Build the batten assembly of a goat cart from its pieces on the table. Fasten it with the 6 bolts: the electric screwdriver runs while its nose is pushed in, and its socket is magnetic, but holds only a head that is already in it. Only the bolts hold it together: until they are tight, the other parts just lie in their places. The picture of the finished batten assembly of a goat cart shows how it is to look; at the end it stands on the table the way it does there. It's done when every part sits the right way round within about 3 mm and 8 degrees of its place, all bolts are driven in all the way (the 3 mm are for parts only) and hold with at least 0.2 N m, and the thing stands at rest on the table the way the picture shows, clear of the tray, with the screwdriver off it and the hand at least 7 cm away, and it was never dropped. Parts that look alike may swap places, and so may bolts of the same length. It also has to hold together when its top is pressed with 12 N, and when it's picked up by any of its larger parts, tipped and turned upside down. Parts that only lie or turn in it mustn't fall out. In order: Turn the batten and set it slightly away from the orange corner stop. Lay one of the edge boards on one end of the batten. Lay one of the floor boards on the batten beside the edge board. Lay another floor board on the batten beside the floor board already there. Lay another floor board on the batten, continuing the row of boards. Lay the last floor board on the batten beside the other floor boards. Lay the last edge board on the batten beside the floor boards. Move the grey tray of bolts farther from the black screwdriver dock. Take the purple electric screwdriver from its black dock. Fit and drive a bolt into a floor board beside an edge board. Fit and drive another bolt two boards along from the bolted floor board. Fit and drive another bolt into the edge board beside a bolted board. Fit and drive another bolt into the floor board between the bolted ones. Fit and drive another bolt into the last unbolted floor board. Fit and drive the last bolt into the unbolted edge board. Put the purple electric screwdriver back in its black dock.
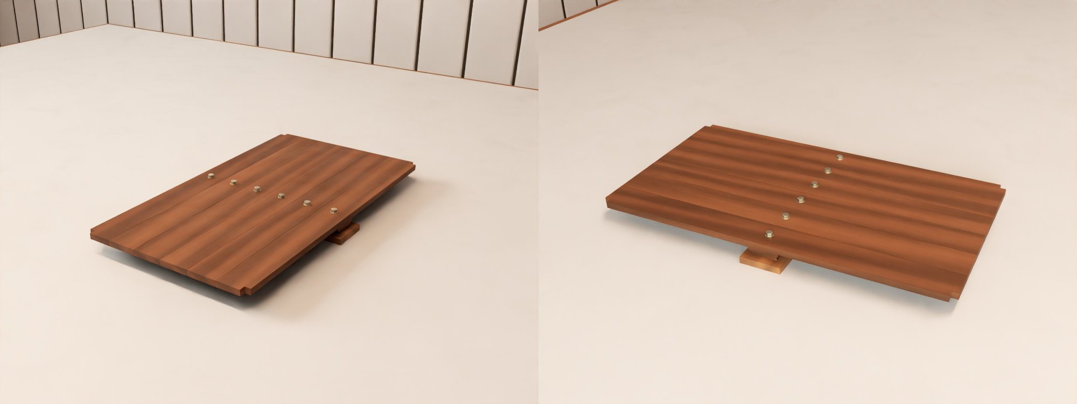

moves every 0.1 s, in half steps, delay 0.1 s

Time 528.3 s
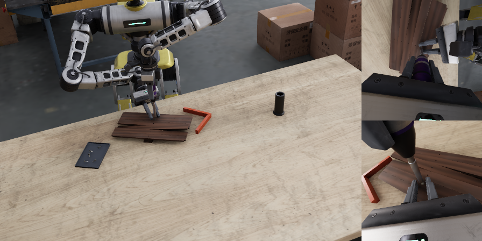C536 R452781636536555425409500458022e370734646 L452750636500600500513500599033e518675658

R495482512 L497432490
R486470524502502499500 L491448465
R474466536503506497503 L485474438e468498488
R457474511510528491500 L486492442
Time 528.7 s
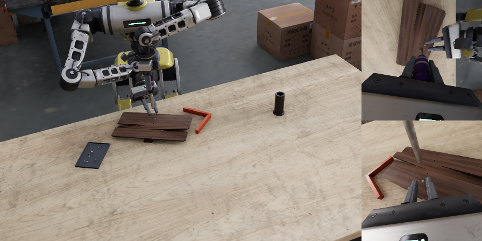C536 R449776641535556425409502459025e369734646 L451740628500600500513500599033e515672658

R441486474518554483495 L493496465
R434496447522570475500 L497498482
R429502434525580470493 L497498490
R428504430524584467500 L498500494
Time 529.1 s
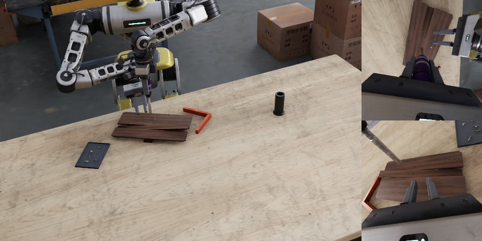C536 R435774631507566425403522510025e362739651 L449739623500600500513500599033e512673657

R431502434522586465500 L499500496
R434502439520586466500
R437504442517584464497 L499498498
R439502444513584463500
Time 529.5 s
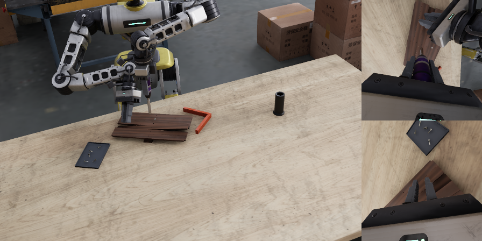C536 R420775617482579441439538569016e359744655 L449739622500600500513500599033e512674657

R440500446511586464500
R444502447511586462500
R447502448511586462500
R448502446509584463500
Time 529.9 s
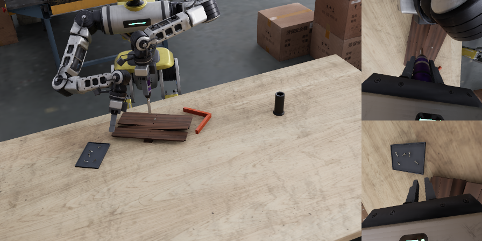C536 R407775605474590464507539592016e360746657 L449739622500600500513500599033e512674657

R450502445509584463497
R452498445509586463500
R454496446509584463500
R459500449509578464500
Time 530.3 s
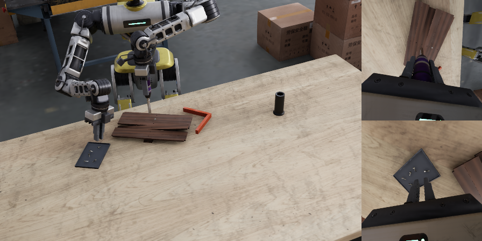C536 R396775593486598485571520567013e363746655 L449739622500600500513500599033e512674657

R461506455508570467500
R470520467506554476500
R481534476502534485503
R492538486500516494500
